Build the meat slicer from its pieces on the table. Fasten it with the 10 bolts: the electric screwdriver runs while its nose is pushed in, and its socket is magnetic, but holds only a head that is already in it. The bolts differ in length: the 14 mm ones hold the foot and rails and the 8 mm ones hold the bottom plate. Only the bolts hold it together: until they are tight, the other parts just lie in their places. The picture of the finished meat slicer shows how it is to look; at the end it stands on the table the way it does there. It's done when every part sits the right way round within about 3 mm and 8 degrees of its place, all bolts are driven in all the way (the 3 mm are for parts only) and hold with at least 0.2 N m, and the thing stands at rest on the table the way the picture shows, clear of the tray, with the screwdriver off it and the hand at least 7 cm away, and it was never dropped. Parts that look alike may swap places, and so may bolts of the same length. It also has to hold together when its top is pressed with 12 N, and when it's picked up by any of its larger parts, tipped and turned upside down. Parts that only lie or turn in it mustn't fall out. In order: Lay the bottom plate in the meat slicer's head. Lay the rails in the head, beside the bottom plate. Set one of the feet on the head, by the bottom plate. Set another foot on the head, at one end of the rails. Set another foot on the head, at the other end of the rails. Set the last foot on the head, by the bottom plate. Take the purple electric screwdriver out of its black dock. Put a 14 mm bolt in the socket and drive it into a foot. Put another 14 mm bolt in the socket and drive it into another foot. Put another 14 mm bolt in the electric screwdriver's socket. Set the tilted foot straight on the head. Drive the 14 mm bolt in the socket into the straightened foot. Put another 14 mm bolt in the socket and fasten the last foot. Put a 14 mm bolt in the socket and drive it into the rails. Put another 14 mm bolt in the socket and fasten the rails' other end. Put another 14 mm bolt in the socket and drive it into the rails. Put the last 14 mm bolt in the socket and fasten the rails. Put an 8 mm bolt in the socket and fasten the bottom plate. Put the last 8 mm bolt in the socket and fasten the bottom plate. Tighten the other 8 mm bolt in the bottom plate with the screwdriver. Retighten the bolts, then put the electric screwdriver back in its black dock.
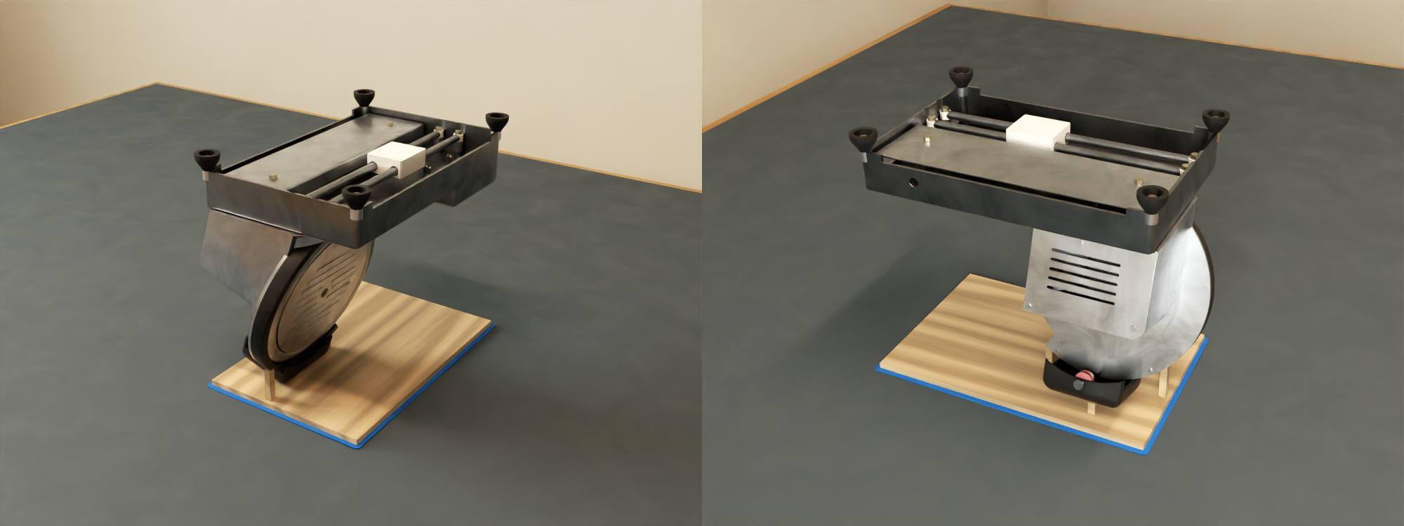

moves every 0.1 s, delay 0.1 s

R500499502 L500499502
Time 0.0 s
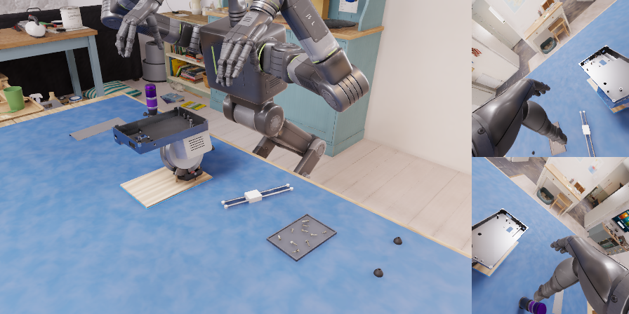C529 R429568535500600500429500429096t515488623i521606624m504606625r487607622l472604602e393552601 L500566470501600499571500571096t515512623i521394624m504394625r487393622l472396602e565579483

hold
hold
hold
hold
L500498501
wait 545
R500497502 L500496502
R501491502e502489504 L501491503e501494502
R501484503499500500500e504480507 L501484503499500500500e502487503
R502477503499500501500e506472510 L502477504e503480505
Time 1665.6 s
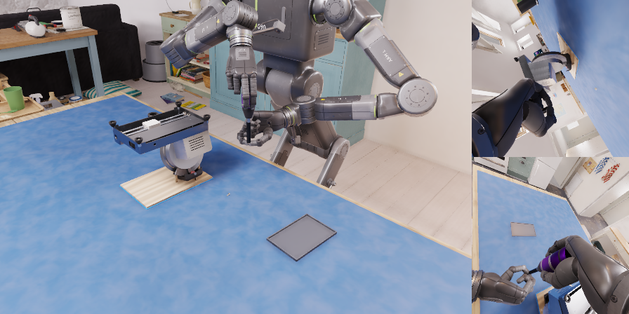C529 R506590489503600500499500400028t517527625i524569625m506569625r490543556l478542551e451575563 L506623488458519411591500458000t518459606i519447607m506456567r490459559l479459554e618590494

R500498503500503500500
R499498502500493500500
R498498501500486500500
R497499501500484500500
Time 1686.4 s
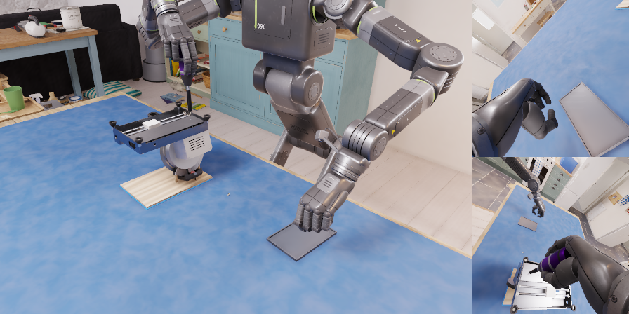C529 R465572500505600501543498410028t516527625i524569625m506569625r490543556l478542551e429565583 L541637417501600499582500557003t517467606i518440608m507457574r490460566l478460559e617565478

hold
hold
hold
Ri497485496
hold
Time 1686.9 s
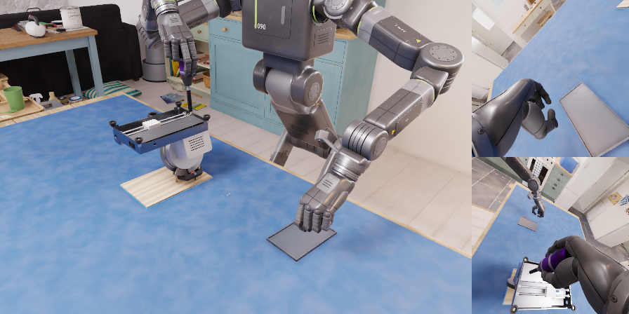C529 R465572500505600501543498410028t516527625i524569625m506569625r490543556l478542551e429565583 L541637417501600499582500557003t517467606i518440608m507457574r490460566l478460559e617565478

hold
hold
R500499502
R500502502500500501500
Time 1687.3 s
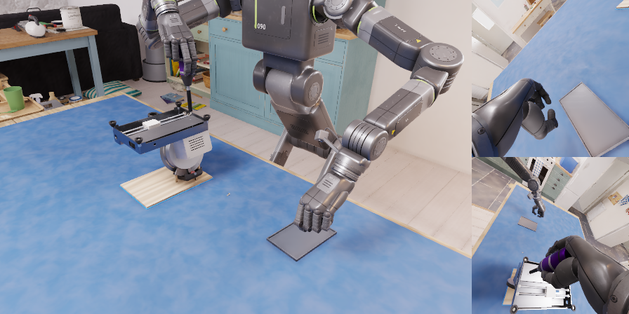C529 R465572500505600501543498410028t516527625i523570625m506569625r490543556l478542551e429565583 L541637417501600499582500557003t517467606i518440608m507457574r490460566l478460559e617565478

R501505502500500502500
R501506502
R501505501500501501500
R500503501
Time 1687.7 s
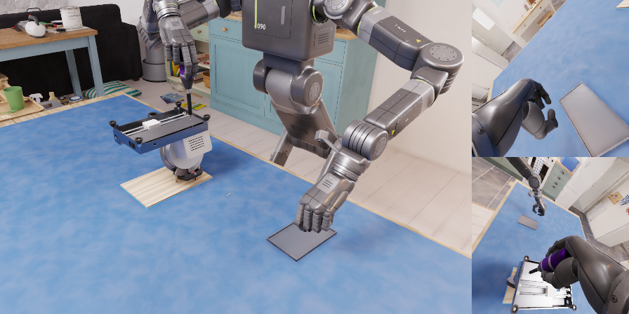C529 R465574500504600501543499410028t516527625i523570625m506569625r490543556l478542551e429565583 L541637417501600499582500557003t517467606i518440608m507457574r490460566l478460559e617565478

R500502502
R500501502
hold
R500499502
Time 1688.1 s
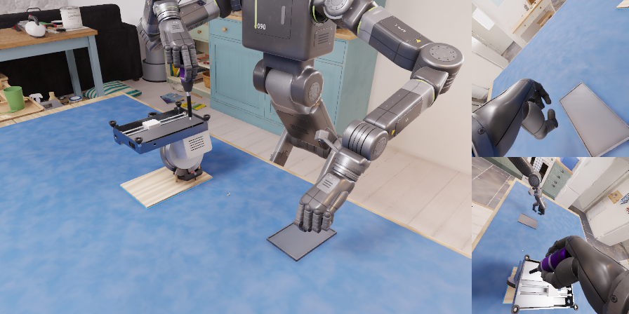C529 R465576500503600501542500409028t516527625i523570625m506569625r490543556l478542551e429566584 L541637417501600499582500557003t517467606i518440608m507457574r490460566l478460559e617565478

hold
R500499502
hold
R500499501
hold
R500499501
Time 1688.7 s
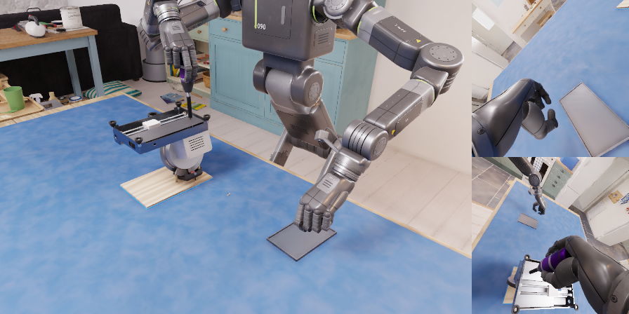C529 R465576500503600501542500409028t516527625i523570625m506569625r490543556l478542551e429567584 L541637417501600499582500557003t517467606i518440608m507457574r490460566l478460559e617565478

R500499502
hold
hold
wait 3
Re503504496
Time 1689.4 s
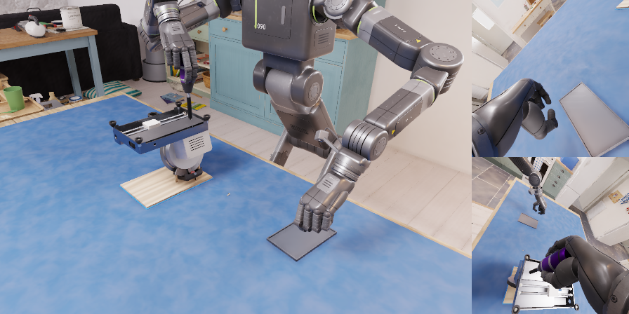C529 R465577500503600501542500409028t516527625i523570625m506569625r490543556l478542551e429567584 L541637417501600499582500557003t517467606i518440608m507457574r490460566l478460559e617565478

hold
hold
hold
hold
hold
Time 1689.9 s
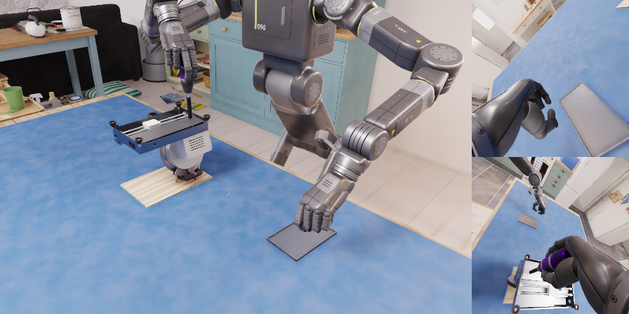C529 R465577500503600501542500409028t516527625i523570625m506569625r490543556l478542551e430568584 L541637417501600499582500557003t517467606i518440608m507457574r490460566l478460559e617565478

R500499501
hold
R500500502
hold
hold
R500499501
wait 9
R501499501
hold
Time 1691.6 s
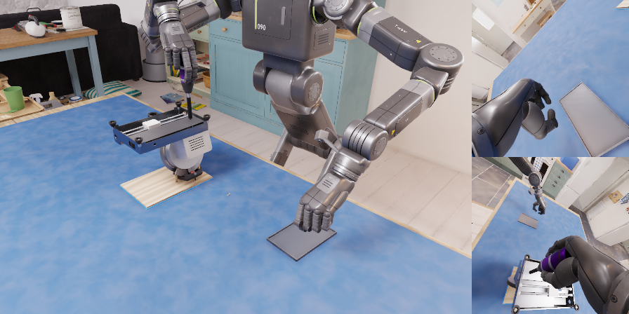C529 R465577500503600501542500409028t516527625i523570625m506569625r490543556l478542551e430568584 L541637417500600499582500557003t517467606i518440608m507457574r490460566l478460559e617565478

R501498500
hold
hold
hold
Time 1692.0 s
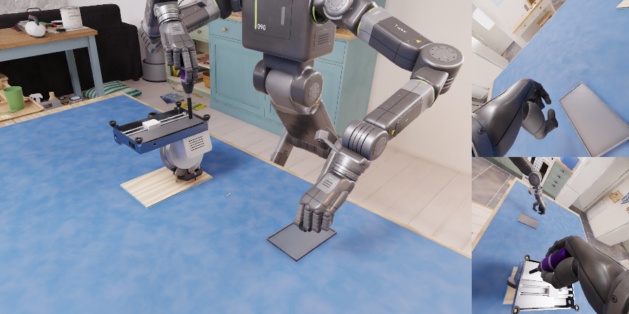C529 R465577500503600501542500409028t516527625i523570625m506569625r490543556l478542551e430568583 L541637417501600499582500557003t517467606i518440608m507457574r490460566l478460559e617565478

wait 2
R500498502
hold
R499499503
hold
Rt502533487
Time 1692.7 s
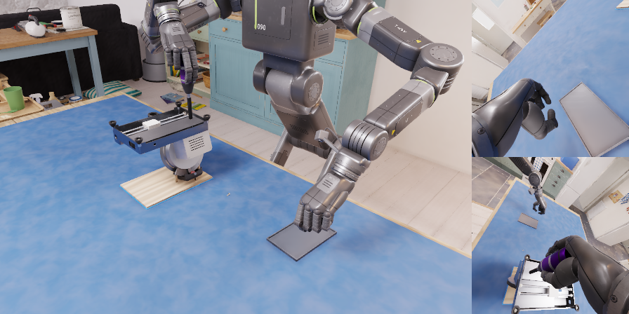C529 R465577500503600501542500409028t516527625i523570625m506569625r490543556l478542551e430568583 L541637417501600499582500557003t517467606i518440608m507457574r490460566l478460559e617565478

R500499501
hold
R501498501
hold
R500499501
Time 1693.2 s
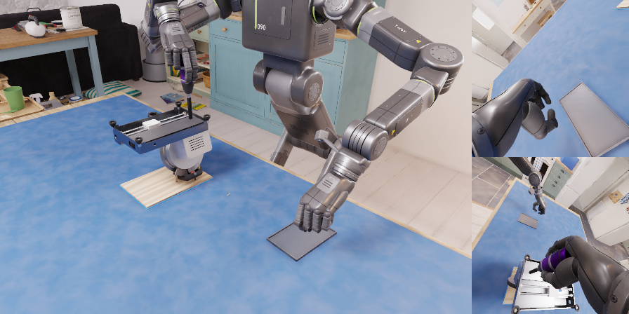C529 R465577500503600501542500409028t516527625i523570625m506569625r490543556l478542551e430568583 L541637417501600499582500557003t517467606i518440608m507457574r490460566l478460559e617565478

hold
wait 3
Re505506497
hold
hold
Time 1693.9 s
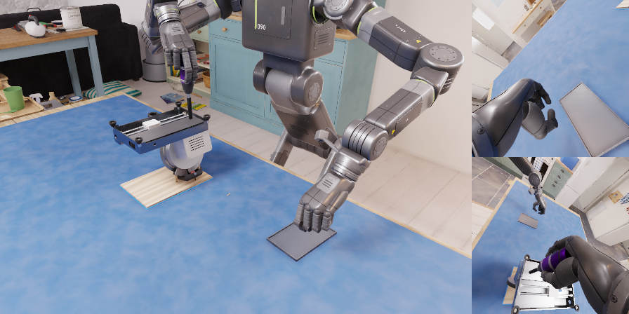C529 R465577500504600501543500409028t516527625i523570625m506569625r490543556l478542551e430569583 L541637417500600499582500557003t517467606i518440608m507457574r490460566l478460559e617565478

hold
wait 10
Ri499485496
hold
hold
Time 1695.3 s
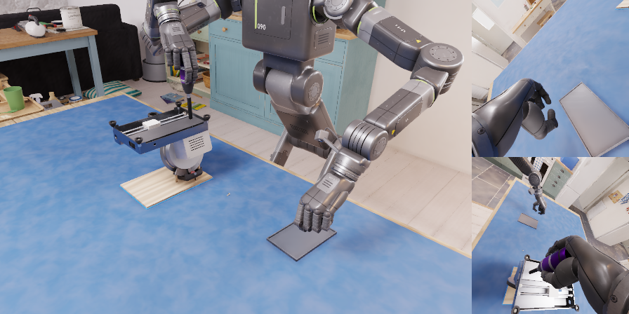C529 R465577500503600501542500409028t516527625i523570625m506569625r490543556l478542551e431570583 L541637417500600499582500557003t517467606i518440608m507457574r490460566l478460559e617565478

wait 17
Rt503533487
hold
hold
hold
hold
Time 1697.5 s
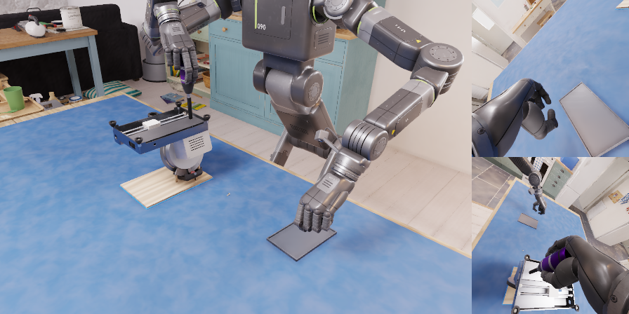C529 R465577500503600501542500409028t516527625i524570625m506569625r490543556l478542551e431570583 L541637417501600499582500557003t517467606i518440608m507457574r490460566l478460559e617565478

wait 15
Ri497485496
hold
hold
hold
hold
hold
hold
hold
hold
hold
hold
hold
hold
hold
hold
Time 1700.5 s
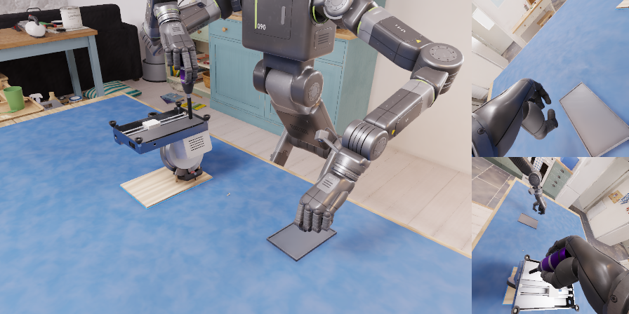C529 R465577500503600501542500409028t517527625i523570625m506569625r490543556l478542551e431570583 L541637417500600499582500557003t517467606i518440608m507457574r490460566l478460559e617565478

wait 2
R500500502
hold
R500501502
R500502502
R500503501t502533487m500483493
R500503501
R500503502
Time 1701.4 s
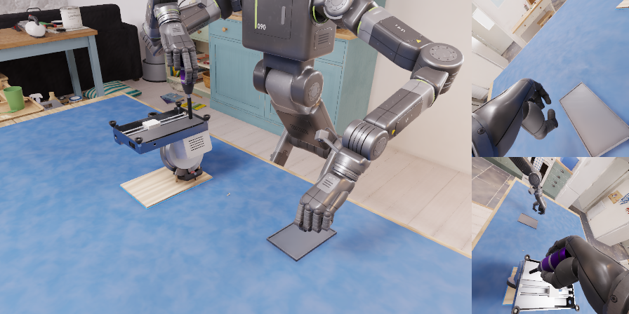C529 R465577500503600501542499409028t517527625i523570625m506569625r490543556l478542551e431570583 L541637417500600499582500557003t517467606i518440608m507457574r490460566l478460559e617565478

R500503502
hold
hold
hold
